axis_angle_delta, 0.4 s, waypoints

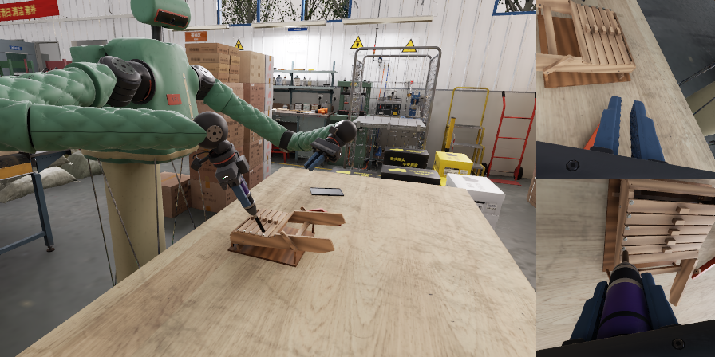R 611 -359 952, 29 35 -89, -35 90 24, 34. L 688 26 956, -47 -67 -57, -87 45 20, 12. Camera 946 -1071 1248, -34 89 -29, 93 36 3

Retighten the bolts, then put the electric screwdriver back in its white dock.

right position: -1.4 2.1 4.9; rotation: -0.76 0.65 0.00 13.8; gripper: 2.4
left position: 0.0 0.0 0.0; rotation: -0.49 0.13 -0.86 0.5
